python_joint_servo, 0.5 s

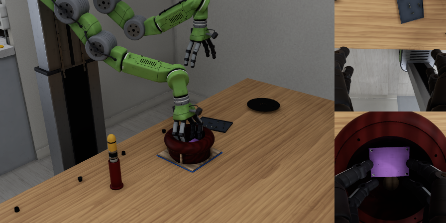R joints -29 49 -26 53 15 -76 142, 591 54 66, 22 0 -97, 0 -100 0, 52, tips 19 -34 146, 18 34 147, -18 29 146, -18 -29 146. L joints 31 -24 58 84 75 -165 134, 375 375 256, 0 0 -100, 0 -100 0, 126, tips 18 74 147, 18 -74 147, -18 -74 147, -18 74 147. Torso joints 842. Base. Camera 1554 -1019 883, -64 64 -43, 72 69 -4
right.servo_j([-0.501, 0.862, -0.447, 0.917, 0.264, -1.329, 2.484])
right.gripper.move(0.052)
right.move_thumb(0.019, -0.034, 0.146)
right.move_index(0.018, 0.034, 0.147)
right.move_middle(-0.018, 0.029, 0.146)
right.move_ring(-0.018, -0.029, 0.146)
left.servo_j([0.544, -0.424, 1.019, 1.470, 1.308, -2.875, 2.333])
left.gripper.move(0.126)
left.move_thumb(0.018, 0.074, 0.147)
left.move_index(0.018, -0.074, 0.147)
left.move_middle(-0.018, -0.074, 0.147)
left.move_ring(-0.018, 0.074, 0.147)
torso.move(0.842)
base.move(0.000, 0.000, 0.000)

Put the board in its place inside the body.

right.servo_j([-0.503, 0.822, -0.449, 1.040, 0.300, -1.431, 2.509])
right.gripper.move(0.027)
right.move_thumb(0.019, -0.022, 0.144)
right.move_index(0.018, 0.015, 0.142)
right.move_middle(-0.018, 0.012, 0.142)
right.move_ring(-0.018, -0.012, 0.142)
left.servo_j([0.544, -0.433, 1.039, 1.461, 1.313, -2.881, 2.339])
torso.move(0.840)
